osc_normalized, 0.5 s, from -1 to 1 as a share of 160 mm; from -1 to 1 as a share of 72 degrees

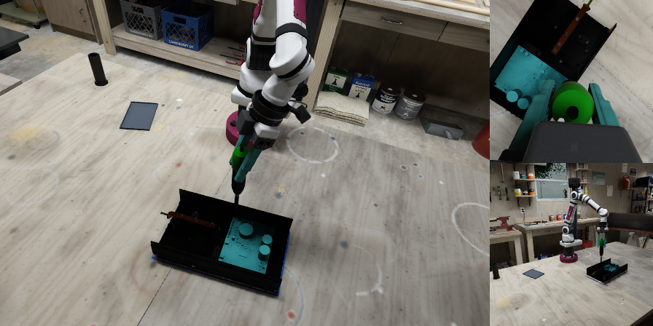R 346 78 966, 18 -25 -95, -80 -59 0, 37. Camera 760 214 1432, -67 -20 -72, -36 93 8

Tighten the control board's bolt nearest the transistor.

[0.002, -0.002, -0.038, 0.000, 0.000, 0.000, 0.49]
